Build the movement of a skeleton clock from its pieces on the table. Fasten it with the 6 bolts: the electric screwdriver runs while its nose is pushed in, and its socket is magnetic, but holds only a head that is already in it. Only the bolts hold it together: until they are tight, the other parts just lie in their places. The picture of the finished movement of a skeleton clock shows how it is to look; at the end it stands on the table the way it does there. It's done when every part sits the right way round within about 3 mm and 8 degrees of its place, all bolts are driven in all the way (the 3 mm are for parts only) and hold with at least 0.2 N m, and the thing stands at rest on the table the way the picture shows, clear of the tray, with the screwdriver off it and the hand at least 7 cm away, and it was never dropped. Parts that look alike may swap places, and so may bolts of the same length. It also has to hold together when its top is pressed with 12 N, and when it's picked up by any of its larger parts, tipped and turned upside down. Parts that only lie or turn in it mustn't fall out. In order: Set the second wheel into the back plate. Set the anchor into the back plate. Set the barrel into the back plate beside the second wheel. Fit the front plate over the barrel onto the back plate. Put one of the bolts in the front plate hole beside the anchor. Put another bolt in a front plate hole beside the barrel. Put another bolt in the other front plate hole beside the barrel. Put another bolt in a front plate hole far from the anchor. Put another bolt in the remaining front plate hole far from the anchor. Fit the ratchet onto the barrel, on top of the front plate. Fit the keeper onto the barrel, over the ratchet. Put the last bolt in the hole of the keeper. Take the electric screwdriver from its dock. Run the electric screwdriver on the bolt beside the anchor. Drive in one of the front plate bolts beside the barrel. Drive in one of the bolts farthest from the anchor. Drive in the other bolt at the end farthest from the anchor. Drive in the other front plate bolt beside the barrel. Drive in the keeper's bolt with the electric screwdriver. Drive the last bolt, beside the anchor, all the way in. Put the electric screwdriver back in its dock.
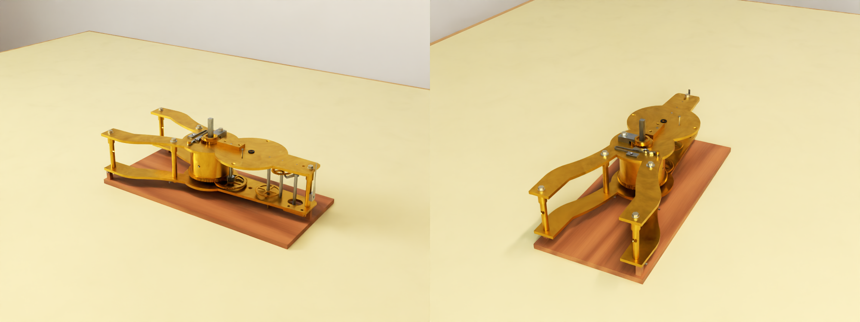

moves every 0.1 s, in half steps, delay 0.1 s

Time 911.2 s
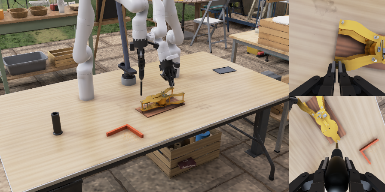C526 R497648647503600497504497400034e430543688 L538693695522594472427497432004e521550751

L499502502492500494500
L499500502494500495500
L500498500496500495500
hold
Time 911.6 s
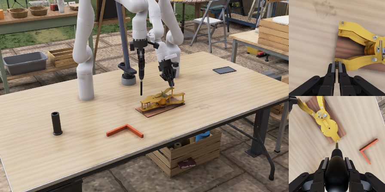C526 R497648647503600497504497400034e430543688 L538693696526591467427497432004e512552755

hold
L500502500
L500504500
hold
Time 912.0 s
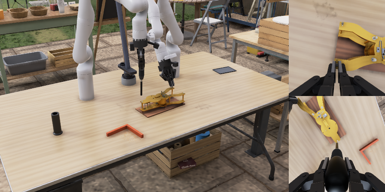C526 R497648647503600497504497400034e430543688 L538693696527590467427497432004e510552755

L499502502
L499504502
L500504500
hold
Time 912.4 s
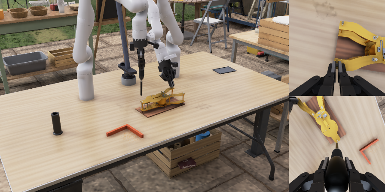C526 R497648647503600497504497400034e430543688 L538694696527590467427497432004e509553755

hold
hold
hold
hold
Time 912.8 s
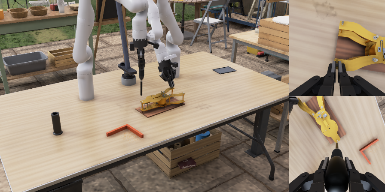C526 R497648647503600497504497400034e430543688 L538694696527590467427497432004e509553755

hold
hold
hold
hold
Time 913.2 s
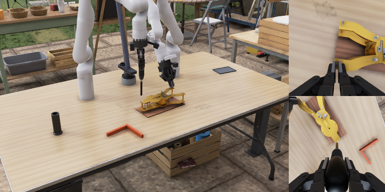C526 R497648647503600497504497400034e430543688 L538694696527590467427497432004e509553755

hold
hold
hold
hold
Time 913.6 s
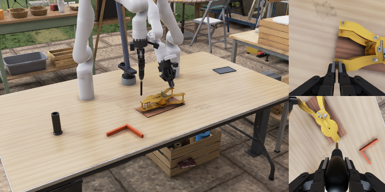C526 R497648647503600497504497400034e430543688 L538694696527590467427497432004e509553755

hold
hold
hold
hold
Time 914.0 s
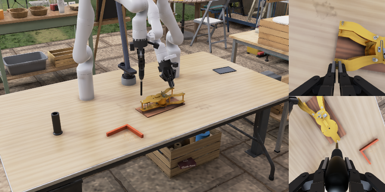C526 R497648647503600497504497400034e430543688 L538694696527590467427497432004e509553755

hold
hold
hold
hold
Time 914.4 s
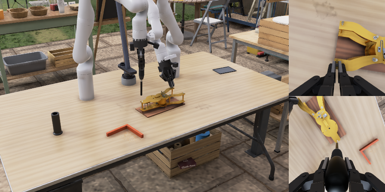C526 R497648647503600497504497400034e430543688 L538694696527590467427497432004e509553755

hold
hold
hold
hold
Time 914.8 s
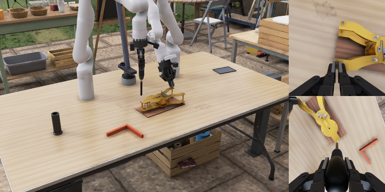C526 R497648647503600497504497400034e430543688 L538694696527590467427497432004e509553755

hold
hold
hold
hold
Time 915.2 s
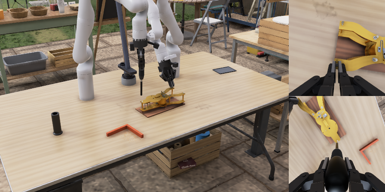C526 R497648647503600497504497400034e430543688 L538694696527590467427497432004e509553755

hold
hold
hold
hold
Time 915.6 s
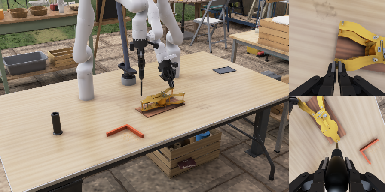C526 R497648647503600497504497400034e430543688 L538694696527590467427497432004e509553755

hold
hold
hold
hold
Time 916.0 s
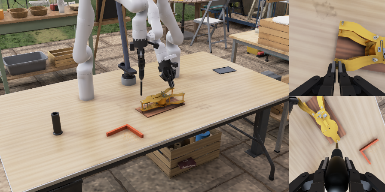C526 R497648647503600497504497400034e430543688 L538694696527590467427497432004e509553755

hold
hold
hold
hold
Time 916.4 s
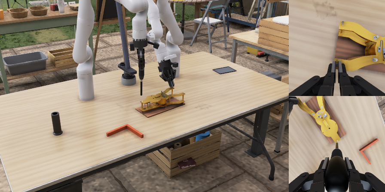C526 R497648647503600497504497400034e430543688 L538694696527590467427497432004e509553755

hold
hold
hold
hold
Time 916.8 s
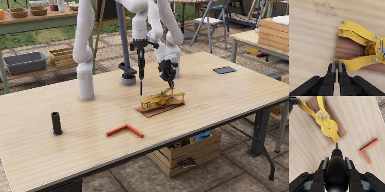C526 R497648647503600497504497400034e430543688 L538694696527590467427497432004e509553755

hold
hold
hold
hold
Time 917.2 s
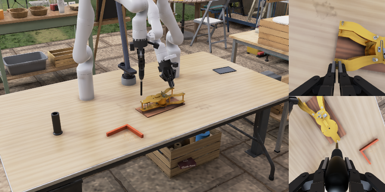C526 R497648647503600497504497400034e430543688 L538694696527590467427497432004e509553755

hold
hold
hold
hold
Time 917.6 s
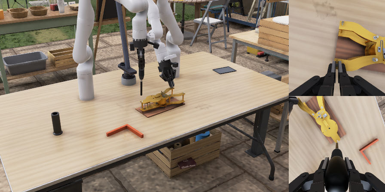C526 R497648647503600497504497400034e430543688 L538694696527590467427497432004e509553755

hold
hold
hold
hold
